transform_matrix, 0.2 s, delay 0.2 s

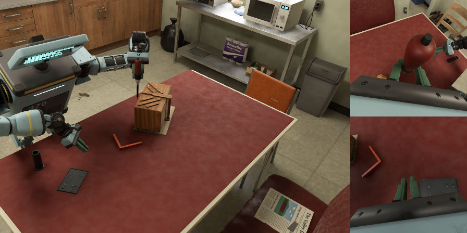R 470 -13 133, 40 42 -81, 67 -74 -6, 10. L 452 343 406, 52 -49 -70, -68 -73 0, 33. Base. Camera 1483 -586 1174, -51 63 -59, 73 68 8
right matrix: 0.631 0.666 0.397 0.470 0.518 -0.743 0.424 -0.013 0.578 -0.062 -0.814 0.133; gripper: 0.010
left matrix: 0.512 -0.682 0.522 0.452 -0.479 -0.731 -0.486 0.343 0.713 -0.001 -0.701 0.406; gripper: 0.033
base: 0.000 0.000 0.000

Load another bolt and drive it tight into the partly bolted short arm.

right matrix: 0.778 0.614 0.133 0.471 0.599 -0.789 0.135 -0.096 0.187 -0.026 -0.982 0.081
left matrix: 0.511 -0.683 0.522 0.411 -0.479 -0.731 -0.487 0.431 0.714 -0.001 -0.700 0.400; gripper: 0.023
